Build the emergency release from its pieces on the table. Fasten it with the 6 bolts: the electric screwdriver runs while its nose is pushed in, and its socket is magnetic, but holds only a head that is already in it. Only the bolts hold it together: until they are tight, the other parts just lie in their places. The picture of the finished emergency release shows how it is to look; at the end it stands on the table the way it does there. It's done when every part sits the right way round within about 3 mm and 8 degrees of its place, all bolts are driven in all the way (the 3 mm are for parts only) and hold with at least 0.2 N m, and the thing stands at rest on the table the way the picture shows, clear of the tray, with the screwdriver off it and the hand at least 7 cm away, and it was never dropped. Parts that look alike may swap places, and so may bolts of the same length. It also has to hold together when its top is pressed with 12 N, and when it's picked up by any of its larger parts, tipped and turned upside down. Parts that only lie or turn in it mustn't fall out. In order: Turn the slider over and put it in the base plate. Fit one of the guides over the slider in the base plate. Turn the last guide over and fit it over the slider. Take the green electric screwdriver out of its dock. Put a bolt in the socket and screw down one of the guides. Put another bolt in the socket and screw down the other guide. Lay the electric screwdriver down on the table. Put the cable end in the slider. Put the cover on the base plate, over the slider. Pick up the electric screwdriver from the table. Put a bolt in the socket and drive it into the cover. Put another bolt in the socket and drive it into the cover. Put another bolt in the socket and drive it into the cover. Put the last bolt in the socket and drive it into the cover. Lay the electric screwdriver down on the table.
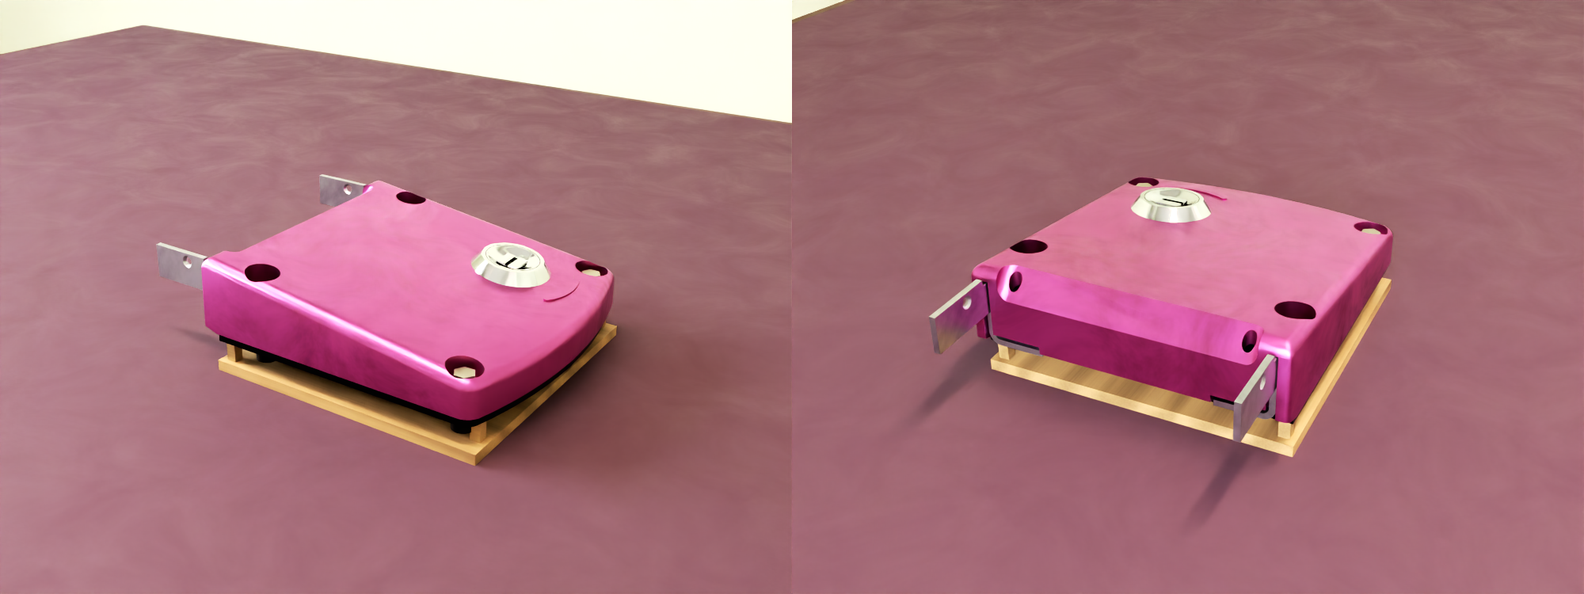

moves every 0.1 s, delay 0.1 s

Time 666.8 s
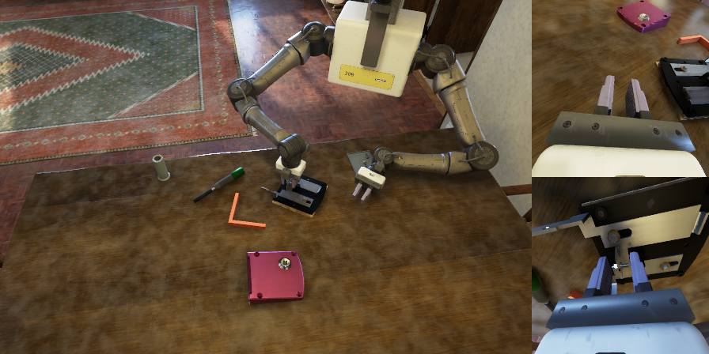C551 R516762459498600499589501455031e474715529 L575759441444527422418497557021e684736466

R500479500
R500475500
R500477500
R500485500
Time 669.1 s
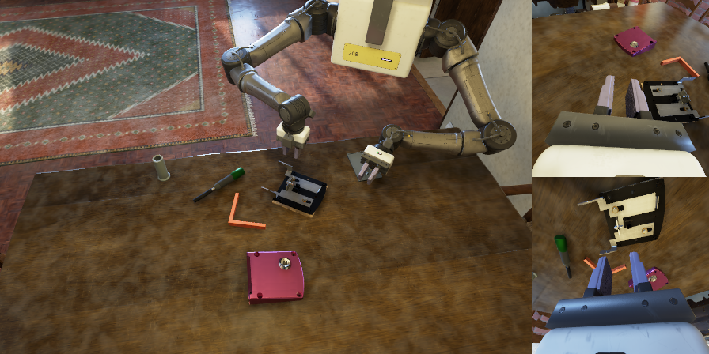C551 R516721459498600499589501455031e472679528 L575729441444527422418497558021e685708463

R500493500 L500493500e500487510
Re503497502
hold
hold
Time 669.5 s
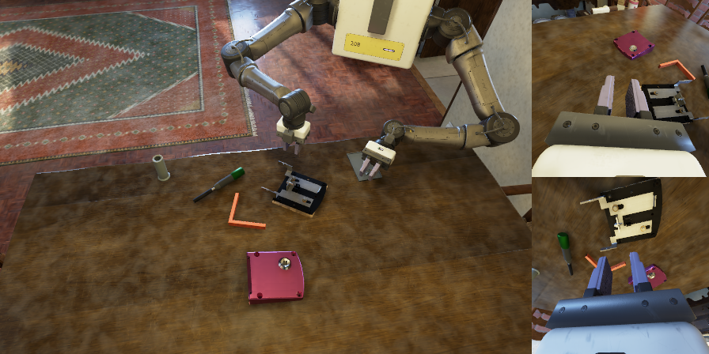C551 R516717459498600499589501455031e473675529 L575726441444527422418497557021e684702466

R500499500
hold
B501501500
B505503498
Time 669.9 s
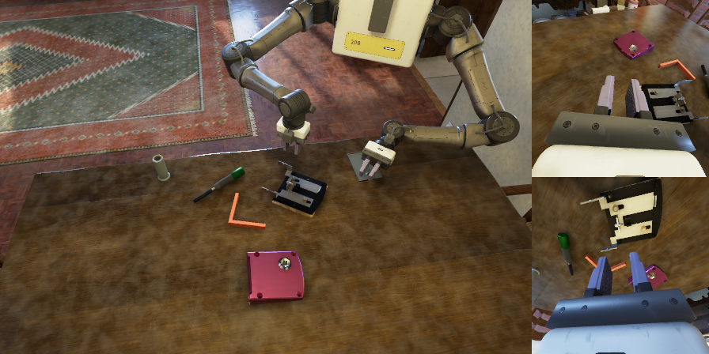C551 R516717459498600499589501455031e473675529 L575726441444527422418497557021e684702466

B513507495
B522512492
B530518489
B537522486
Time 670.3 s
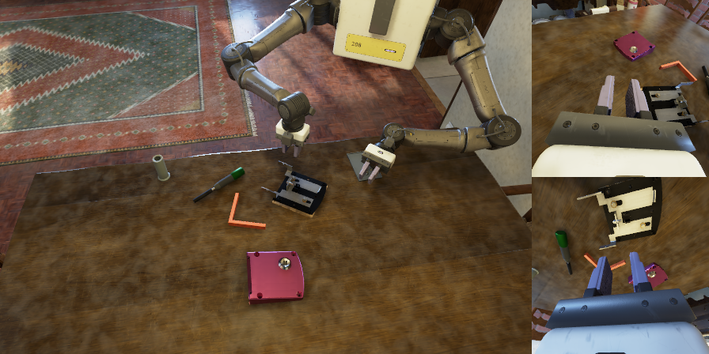C551 R515717454498600499589501454031e473675522 L574726435443527422419497559021e683702455

B543525483
B549529481
B553534479
L501499499 B556537478
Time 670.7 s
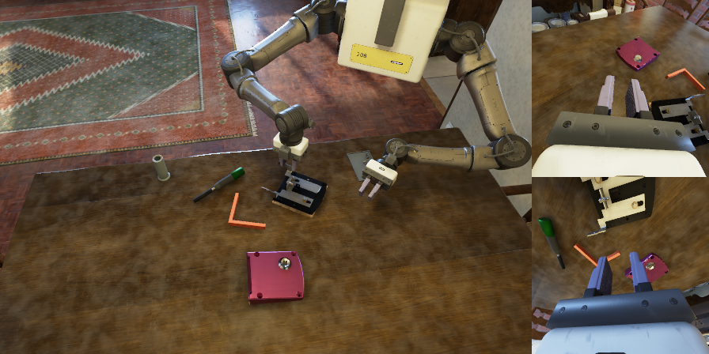C551 R513717440498600499586501450031e474675511 L571726418440527425422497562021e681702436

B558539476
B559541476
B559542476
B557542476
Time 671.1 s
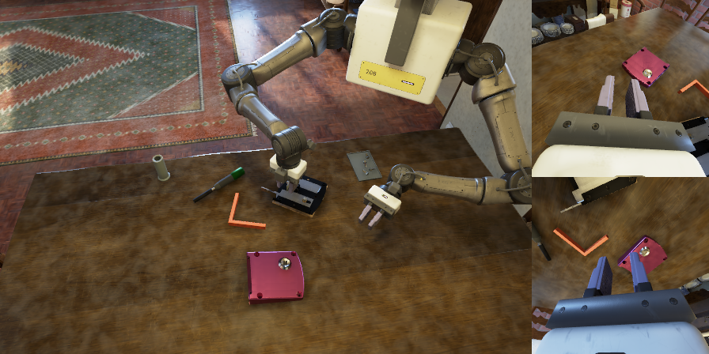C551 R510717414498600499582501443031e476675486 L566726388434527430427497568021e677702394

B554542477
B551541478
B546538480
B540535482
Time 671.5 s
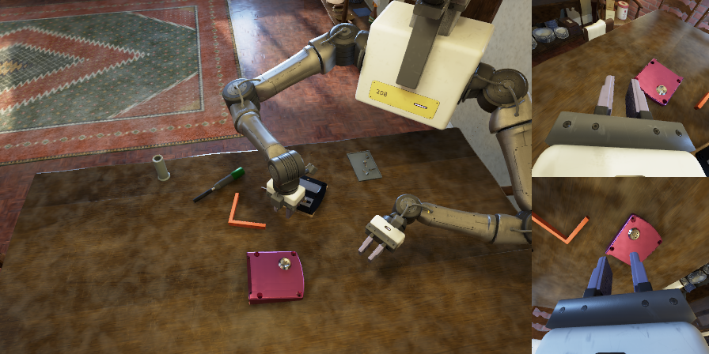C551 R507717395498600499579501439031e478675472 L562726366430527434431497572021e674702369

B535531485
B529525488
B522520490
B514514493
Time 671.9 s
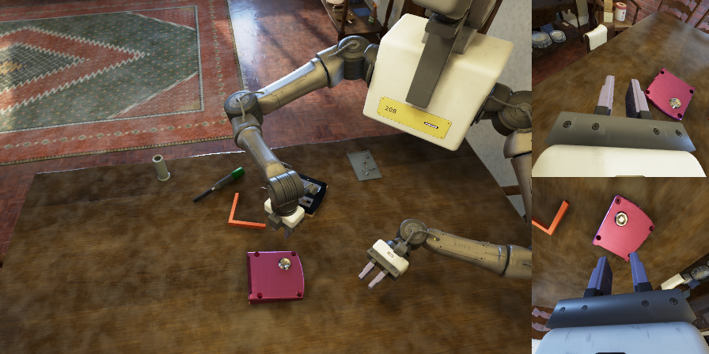C551 R505717379498600499576501435031e481675456 L558725347427527437434497575021e670702344

B507507496
hold
hold
hold
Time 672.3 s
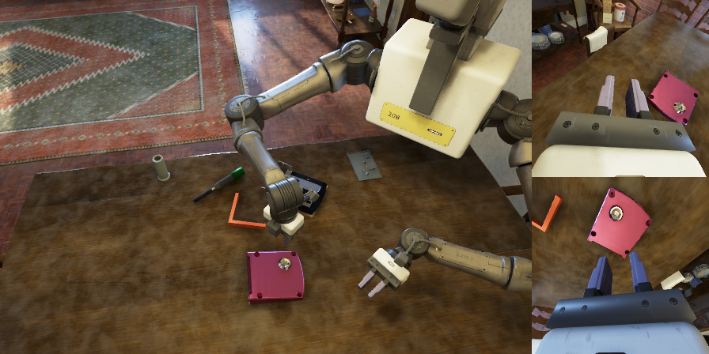C551 R505717377498600499575501434031e481675455 L558725344426527438435497576021e670702341

hold
hold
hold
hold
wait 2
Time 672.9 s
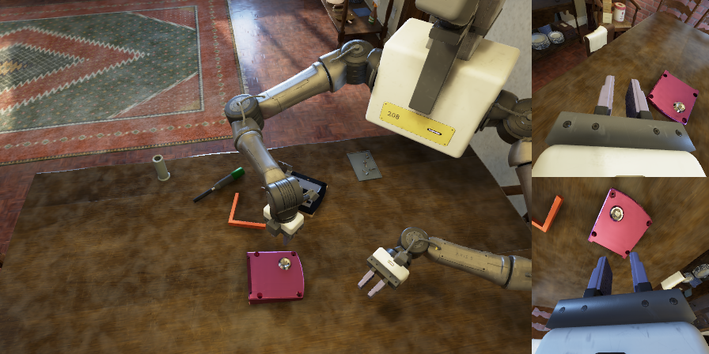C551 R505717377498600499575501434031e481675455 L558726344426527438435497576021e670702341

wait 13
R500500500500501500500 L499501501501500500500
R500501500500503500533 L498502503503500500540
R500503499501508499500 L493504507509499500540
R500505498502513499500 L489507512515499500540
R500506498502519499500 L484509516520499499540
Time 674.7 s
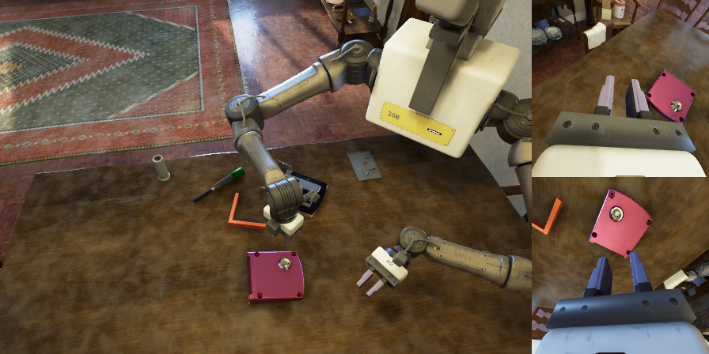C551 R505718377498600500571501430031e481676454 L557726346426530439435493576021e668703341

R500507497502523498500 L483511519524498499540
R499508497503525498500 L483511521525496498500
R499508497503525498500 L484510522525495497500
R499509497503526499500 L485509523525495497500
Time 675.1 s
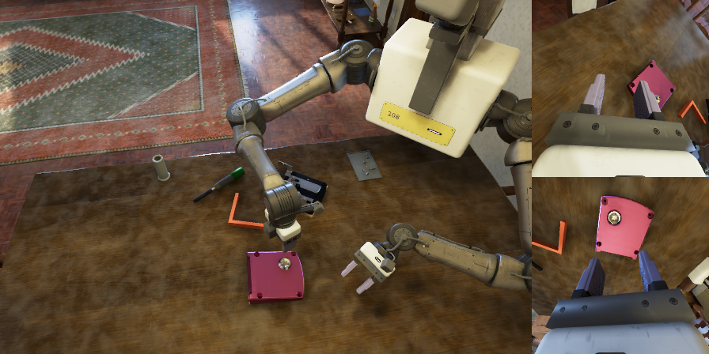C551 R506721376501600503547502412059e482678453 L550729353429550450432471567051e661705342

R498509497503526499500 L487508522525493496500
R498508497503525499500 L490508523524492495500
R498508498503524499500 L491507523523491494500
R498508498503524500500 L492508522521489493500
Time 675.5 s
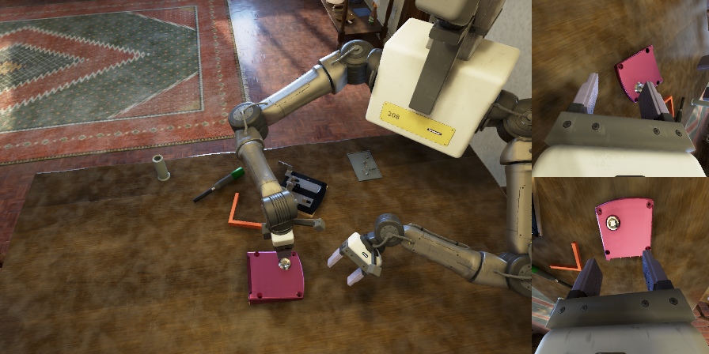C551 R506724376505600507511506401064e484680451 L544732362437569465424454546064e651708344

R497509498503525500500 L493508521520488493500
R496508498503525500500 L494508519519486493500
R496509499503524501500 L496508518519485492500
R497508499503524501500 L497507516518484491500
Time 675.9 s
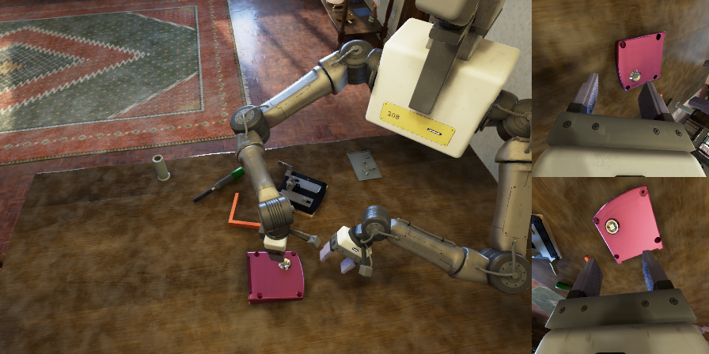C551 R505728375509599508475510404064e485683451 L540734369449583478414452518064e643712349

R496508498502523501500 L497507514516483491500
R495508498502524501500 L498509512514481490500
R494509499503525501500 L498509511513480490500
R494510499503525501500 L498508509512479490500
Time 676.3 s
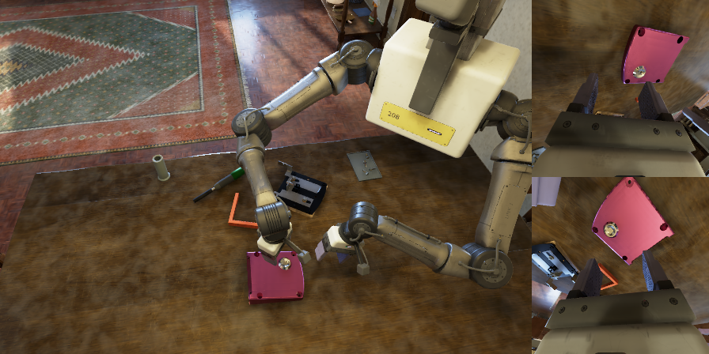C551 R504731375511599509440513421064e486685450 L538739374468594489408466480064e633716356

R494510498503525501500 L499508508511478490500
R494509498503526502500 L499509506509477491500
R493509498502526502500 L498509504508477492500
R493509499502524502500 L497508502506477492500
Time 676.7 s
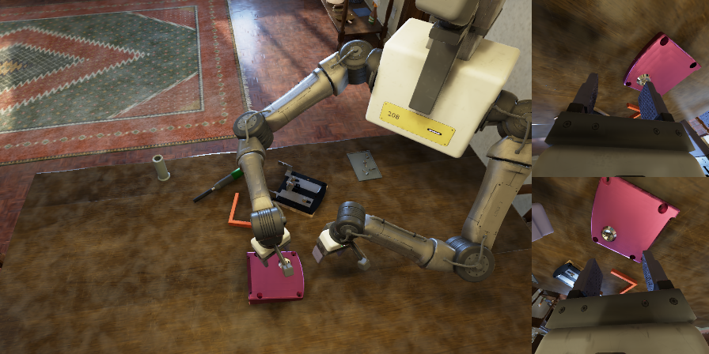C551 R502735374512599509415515450064e487688450 L538743376483598496416484448064e627720362

R492509499502524502500 L497508501505476492500
R492509499502524502500 L496507500504476493500
R492510499502525502500 L495507498503476494500
R491510499502525502500 L494507497502476495500
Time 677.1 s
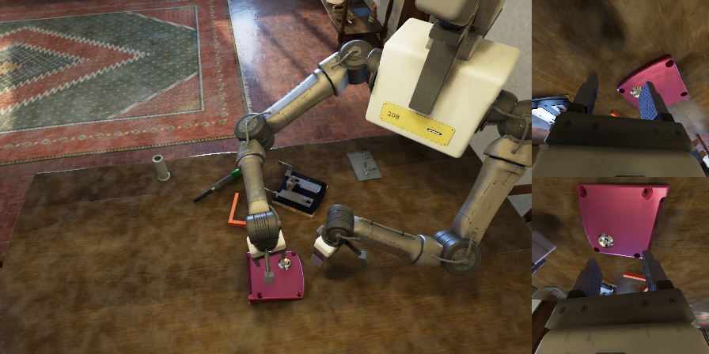C551 R500739373512599508403514479064e488689450 L537746375493600500435495424064e623721366

R490510499502525503500 L494508497502476495500
R490510499502525503500 L493507496501476495500
R490509499501525503500 L492506496501475496500
R489508498501524503500 L490504495500475497500
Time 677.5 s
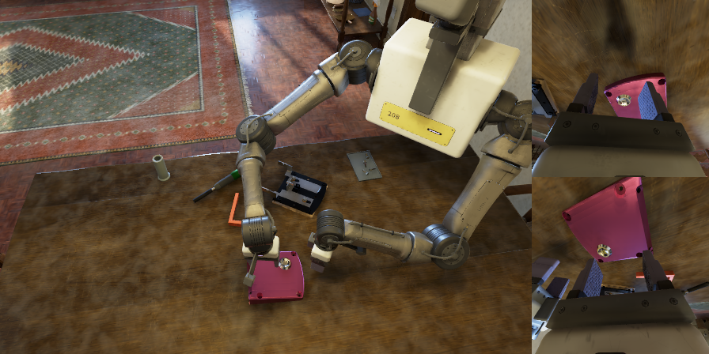C551 R496744371511599506402510520064e489692450 L535750372502600502470502405064e616722373

R489507499501523502500 L489505495499476498500
R489508499501524502500 L489507495499478499500
R488509500501525503500 L491511497500482499500
R488510500500525503500 L495516498500488499500
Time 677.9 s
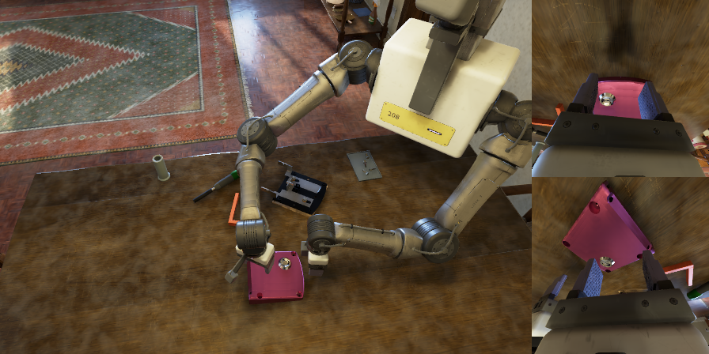C551 R492746370510599504413507549064e490693450 L532752370504600502500502400064e612722376

R488509499500525503500 L498518499
R488508499500524503500e504507500 L499514499499498500500
R488507498500523503500 L500508499
R487507499499523503500
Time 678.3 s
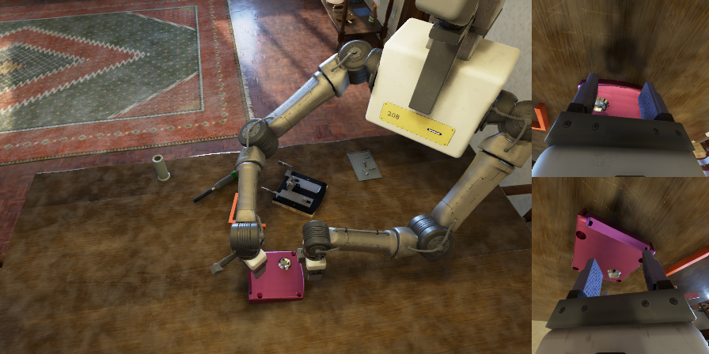C551 R486750369507600501436504577064e491695450 L531758369505600503511502401064e611723379

R485507499499524503500 L500501500
R485507499499525503500
R486507498499524504500
R488510498499521503500
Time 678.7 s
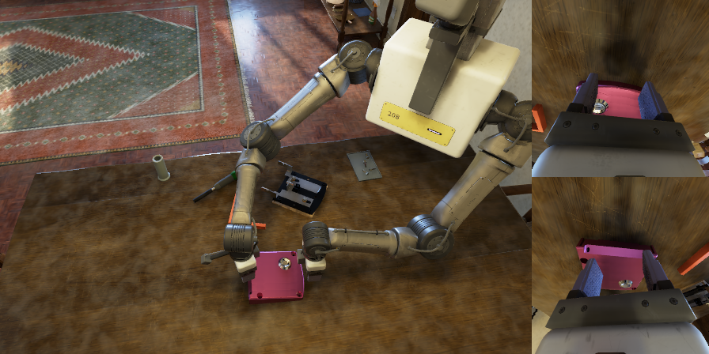C551 R480753368502600498466503594064e492697449 L531759369504600502511502401064e611723379

R491514499499517502500
R494517500499511501500
R497517500
R499513500500501501500
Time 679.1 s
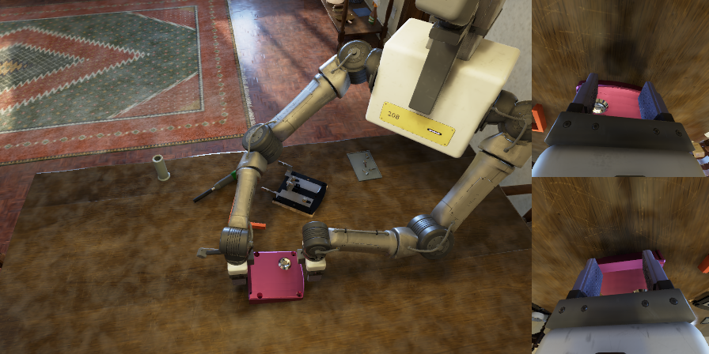C551 R475759367499600497490503599064e494698448 L531759369504600502511502401064e611723379

R500507499
hold
hold
R500500500
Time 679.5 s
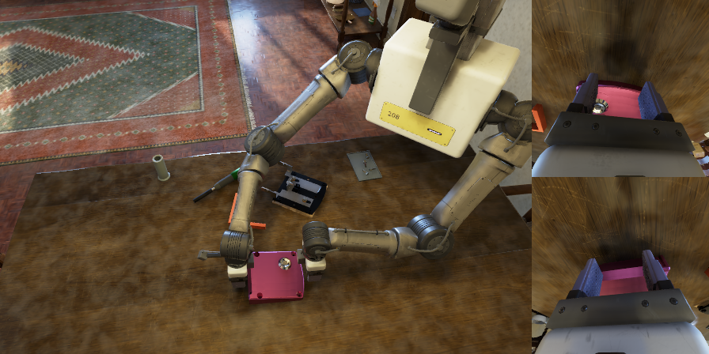C551 R475762367498600497491503600064e495699447 L531759369504600502511502401064e611723379

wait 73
R500501500 L500501500
R501504500 L500504500
R501508500 L500508500
R501514501 L500514500
R501519501 L500518500
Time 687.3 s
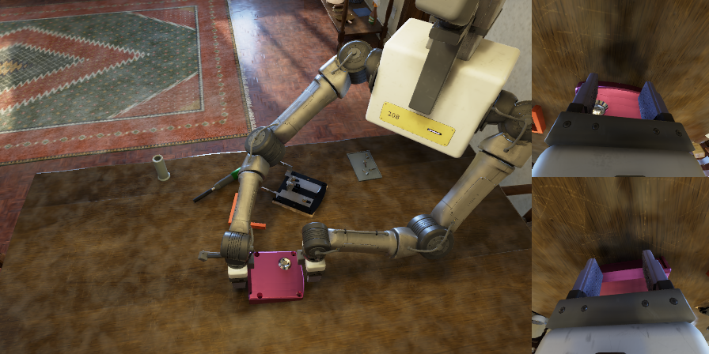C551 R475765367498600497491503600064e496701446 L531761369504600502511502401064e611723379

R501521501500500499500 L500520500
R502518500 L499518500
R504512500 L496512500500501500500
R507506500 L493505500
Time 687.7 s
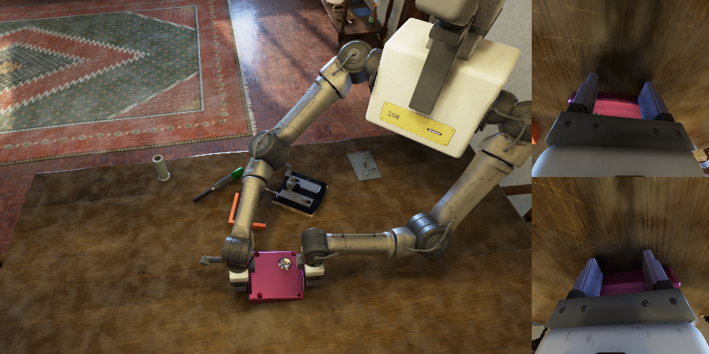C551 R476773367499600497491503600064e499703445 L531769369504600502511502401064e610724381

R508502501 L491502500500500500500
R510501501 L492501500
R511501500 L491500500
R512501500 L490500500
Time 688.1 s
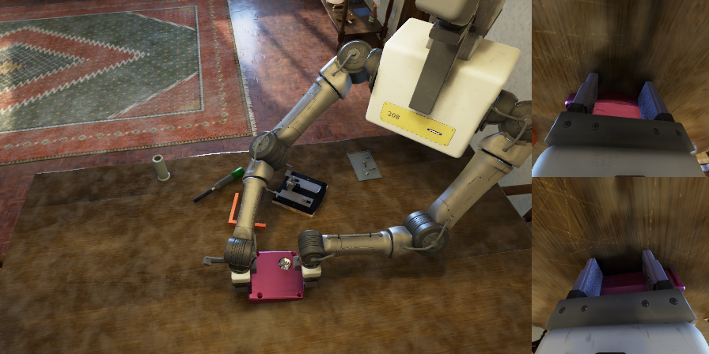C551 R477773367498600496492503600064e499703446 L529770369506600502511502401064e609723382

hold
R512501499
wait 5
R512500498 L490499500
R512497498 L490497500
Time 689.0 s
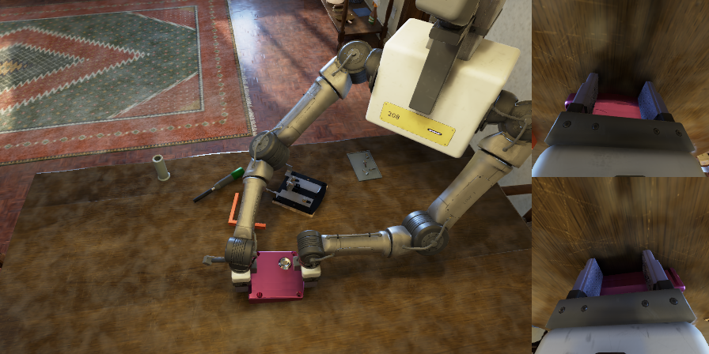C551 R477773368497600496492503600064e499703446 L529770369507600502510502401064e608722382

R512494498 L490493500
R511488498 L490485500
R511481498 L490476499
R511474498 L490467499
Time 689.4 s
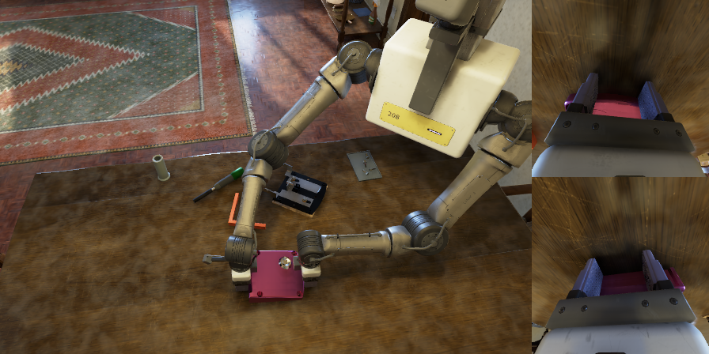C551 R477771368497600496492503600064e498703447 L529769369508600503510502401064e608722381

R510470498 L490462499
R510469499 L490460500
R510470499 L490461500
R511474498 L491467500
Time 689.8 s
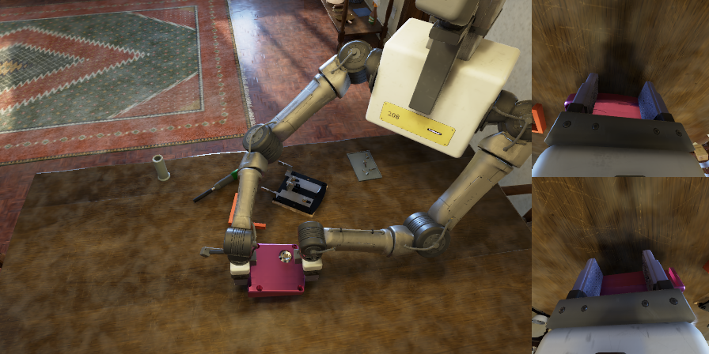C551 R477759368497600496492503600064e493699449 L529756369507600502510502401064e608720379

R511481498 L491474500
R511489498 L491483500
R511495498 L491489500
L491492500
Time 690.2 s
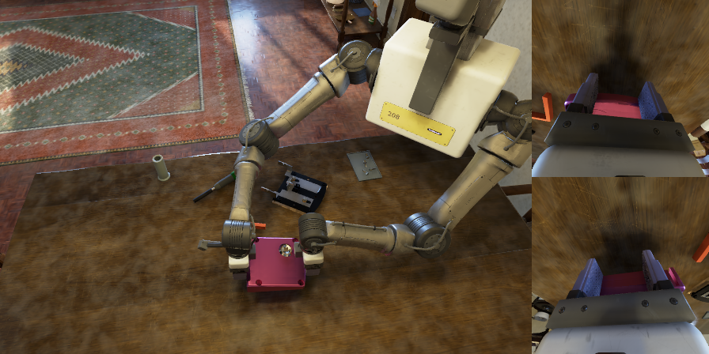C551 R477750368497600496492503600064e491696451 L529748369508600502510502401064e607718378

hold
hold
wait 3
B499500500
B499499501
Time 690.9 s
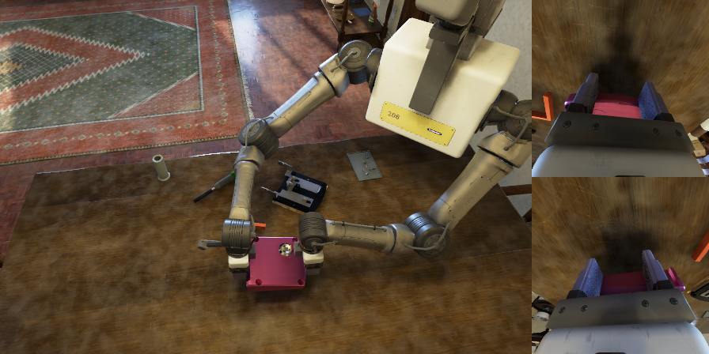C551 R477749368497600496492503600064e491695451 L529747369508600502510502401064e606718378

B498498501
B497497501
B496496501
B496496502
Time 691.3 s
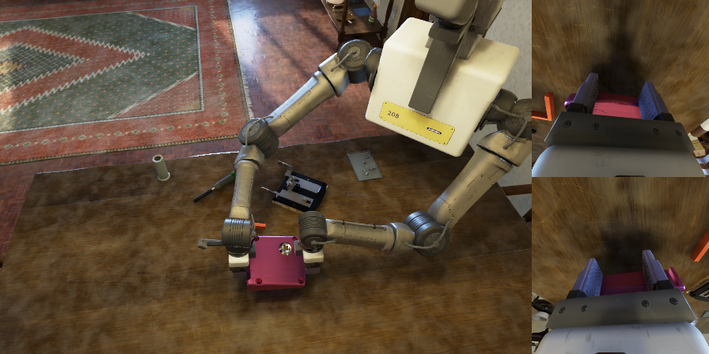C551 R477749369497600496492503600064e491695451 L529747370508600502511502401064e607718379

B495496502
B495495503
B494494503
B494494503
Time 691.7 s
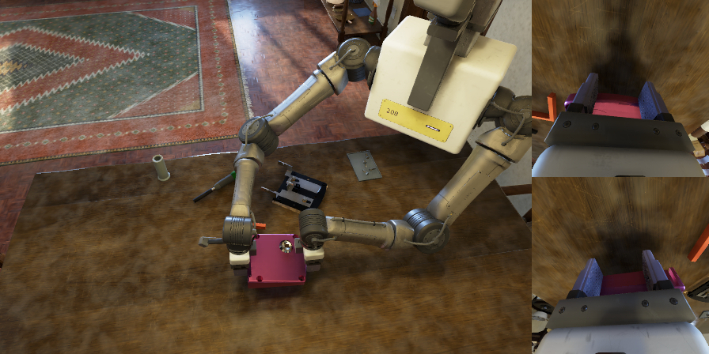C551 R477750371497600496491503600064e491695453 L529747373508600503511502401064e607718381

B493494503
B493493503
B492492504
B492493504
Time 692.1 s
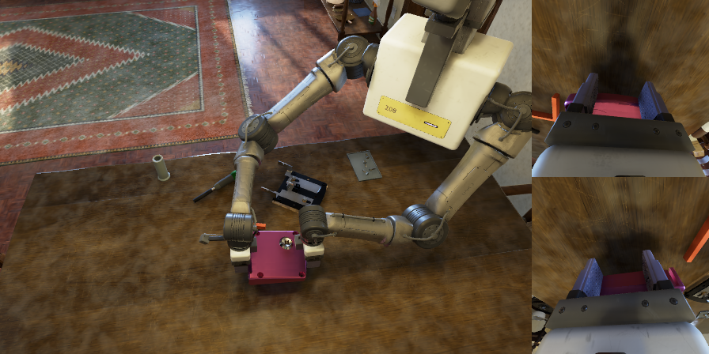C551 R478750373497600496490503599064e490695456 L530747376508600503512502401064e607718385

B492493504
B492493503
B492492503
B492492504
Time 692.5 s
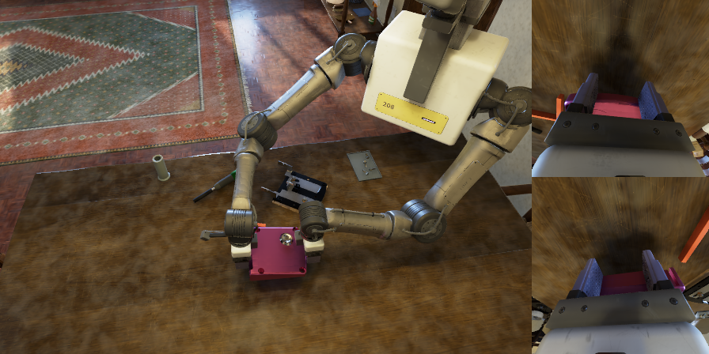C551 R478749376497600496489503599064e490695459 L530747379508600503513502401064e608718389

B492493504
B492493504
B493493503
B493493503
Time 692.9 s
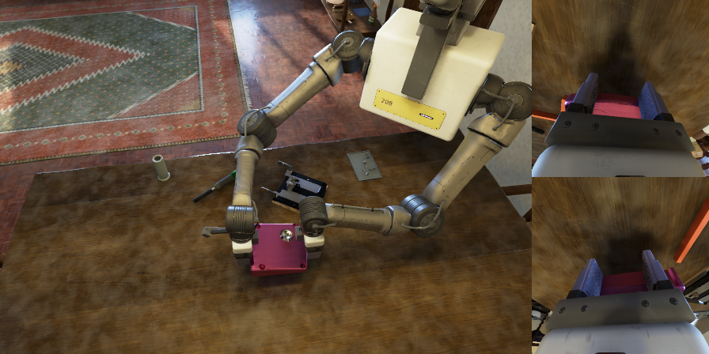C551 R479750379497600496488503599064e489695462 L531747383508600503514502401064e608718394

L491494499 B493494503
B493495503
B494495503
B495495502
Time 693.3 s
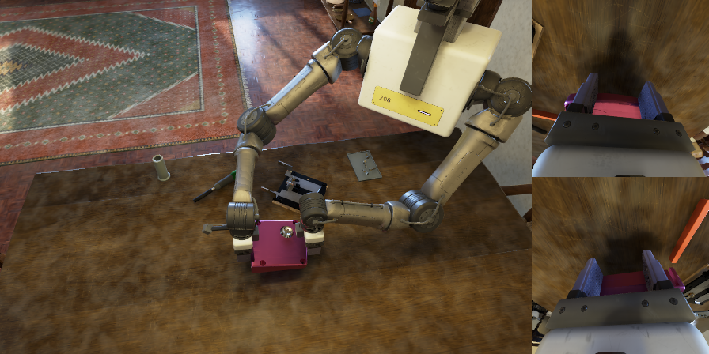C551 R479750382497600496487503599064e489695465 L531747386508600503515502401064e608718398

B495496502
B496497502
B497497502
B497497501
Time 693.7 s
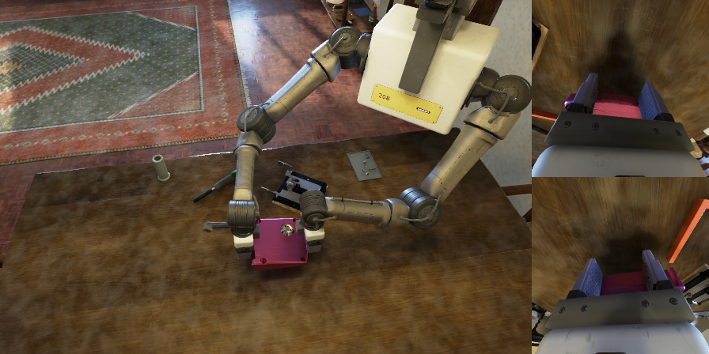C551 R479750384497600496487503599064e489695467 L531748388508600503516502401064e608718400

hold
hold
hold
B499499501
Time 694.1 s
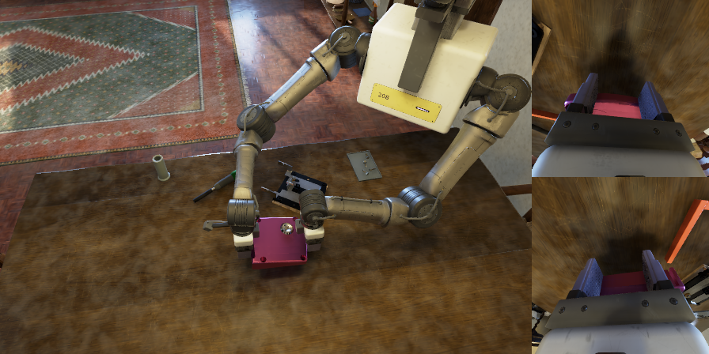C551 R479750384497600496487503599064e489695468 L531747389508600503516502401064e608718401

B498498501
B497497501
B496497501
B495496502
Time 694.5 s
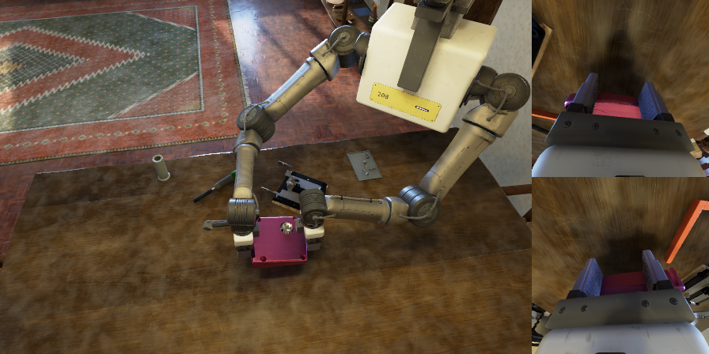C551 R479749385497600496487503599064e488695468 L531747390508600503516502401064e608718402

B495495503
B494495503
B493495503
B493494503
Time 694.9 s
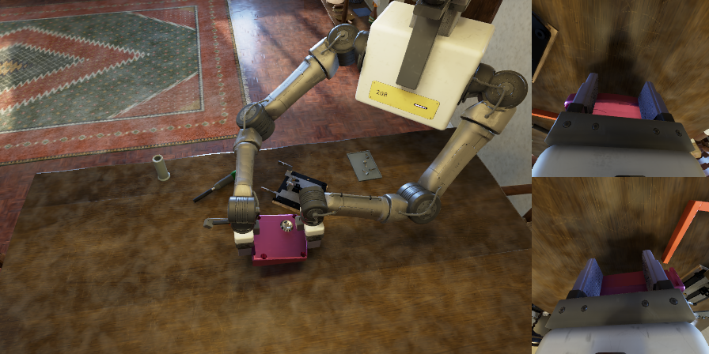C551 R480749387497600496486503599064e488695470 L532747392507600503517502401064e608718405

B492493503
B492493503
B492493504
B492493504
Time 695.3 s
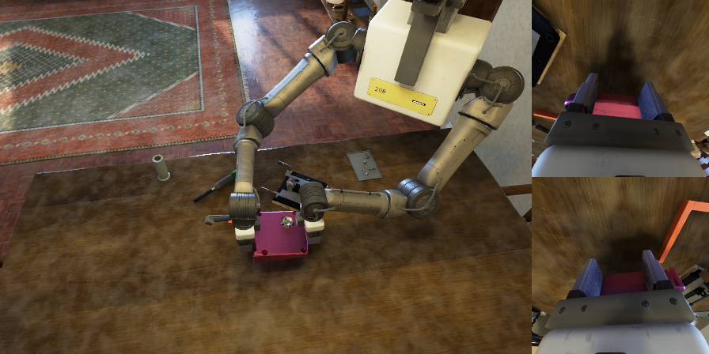C551 R480750390497600496485503599064e488695473 L532747396507600503518502402064e609718409

B491493504
B491493503
B492494503
B493494503
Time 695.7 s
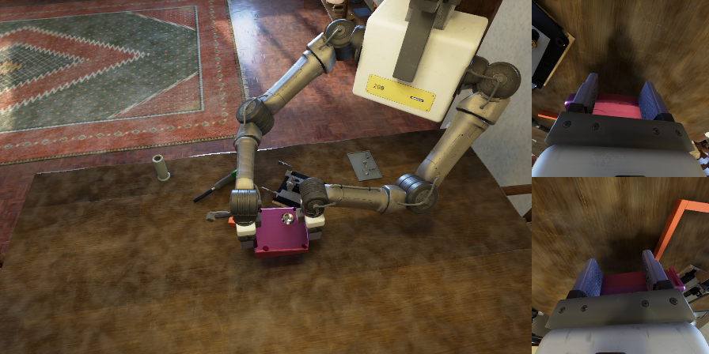C551 R481750393498600496484503599064e488695476 L533747399507600503519502402064e609718414

B494494503
B494495503
B494496502
B495496502
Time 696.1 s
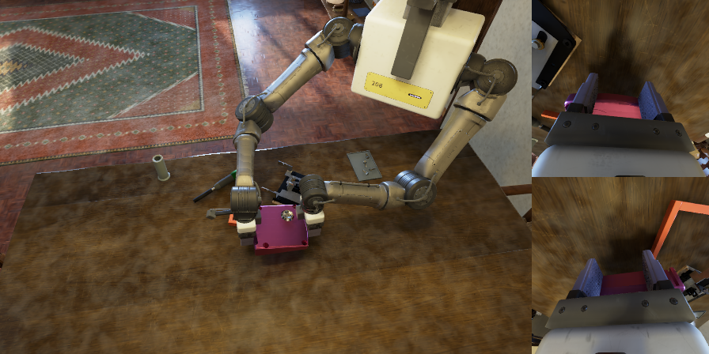C551 R481749396497600496483503598064e487695479 L533747402507600503520502402064e609718417

B496497502
B497498501
hold
hold
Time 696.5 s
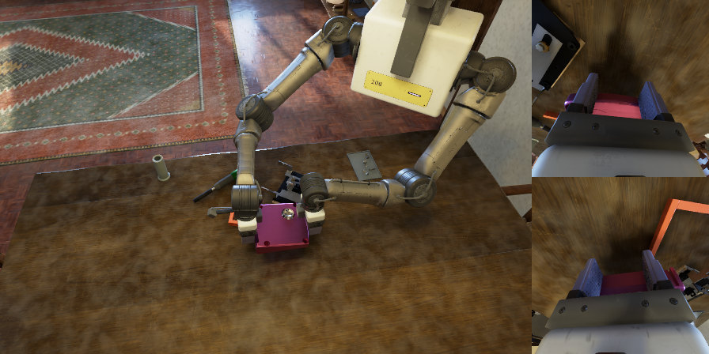C551 R481750397498600496483503598064e487695481 L533747404507600503520502402064e609718419

B500500501
B499499501
B497498501
B496497501
